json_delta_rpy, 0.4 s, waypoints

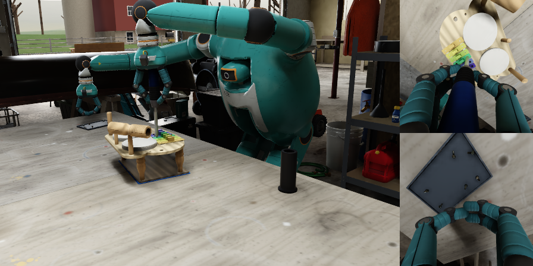R 516 -572 39, 0 -1 -100, 89 -45 1, 0, tips 0 -5 129, 12 3 130, -12 5 130. L 579 121 209, -5 1 -100, 69 -72 -4, 17, tips 0 18 145, 12 -18 146, -12 -15 147. Base. Camera 1105 1008 383, -59 -76 -26, -79 62 -3

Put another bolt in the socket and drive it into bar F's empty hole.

{"right": {"position": {"x": 0.0, "y": -0.1, "z": -0.1}, "rotation": {"roll": 0.1, "pitch": 0.2, "yaw": -0.2}, "thumb": {"thumb_x": 0.0, "thumb_y": 0.1, "thumb_z": -1.2}, "index": {"index_x": 0.0, "index_y": 0.6, "index_z": -0.2}, "middle": {"middle_x": 0.0, "middle_y": 0.5, "middle_z": 0.6}}, "left": {"position": {"x": -1.2, "y": -1.6, "z": -2.0}, "rotation": {"roll": -0.1, "pitch": 0.1, "yaw": 0.0}, "grip": 0.02, "thumb": {"thumb_x": 0.0, "thumb_y": -25.0, "thumb_z": -12.9}, "index": {"index_x": 0.0, "index_y": 27.0, "index_z": -14.0}, "middle": {"middle_x": 0.0, "middle_y": 15.7, "middle_z": -6.0}}, "base": {"forward": 0.0, "left": 0.2, "turn_left": 0.0}}
